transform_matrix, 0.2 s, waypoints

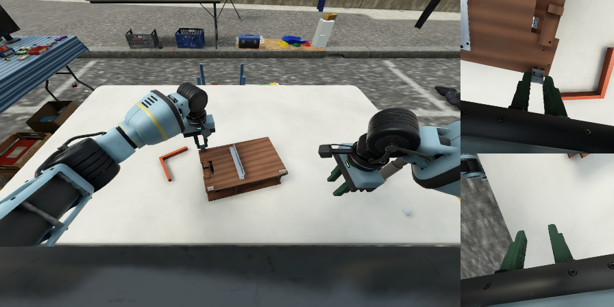R 378 -300 182, 0 0 -100, 100 0 0, 34. L 590 112 117, -1 0 -100, -25 97 0, 19. Base. Camera 159 0 605, 62 0 -78, 0 -100 0
right matrix: -0.003 1.000 0.001 0.378 1.000 0.003 -0.005 -0.300 -0.005 0.001 -1.000 0.182; gripper: 0.034
left matrix: -0.968 -0.251 -0.008 0.590 -0.251 0.968 -0.005 0.112 0.009 -0.003 -1.000 0.117; gripper: 0.019
base: 0.000 0.000 0.000

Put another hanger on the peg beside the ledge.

left matrix: -0.968 -0.251 -0.008 0.590 -0.251 0.968 -0.005 0.113 0.008 -0.003 -1.000 0.115; gripper: 0.009
